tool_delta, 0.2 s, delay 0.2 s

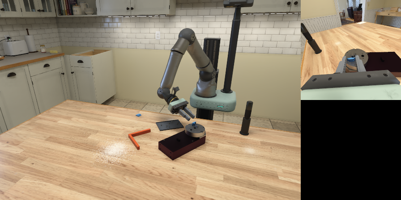R 205 494 945, 60 37 -71, -76 0 -65, 27. Base. Camera 608, -1 38 92, 100 2 0

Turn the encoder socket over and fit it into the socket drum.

R483500507500539501500 B500500500
